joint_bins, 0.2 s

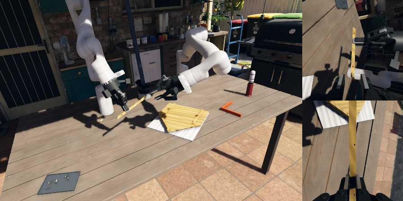R joints -32 10 -20 121 -28 38 137, 456 -316 222, 33 28 -90, 91 19 38, 9. L joints 27 62 9 40 -67 99 24, 511 -161 270, -55 -69 -47, -35 -32 88, 28. Camera 1196 -536 641, -80 39 -46, 47 88 -7

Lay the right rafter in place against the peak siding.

138 127 123 124 127 124 118 1 131 128 127 131 128 124 129 84
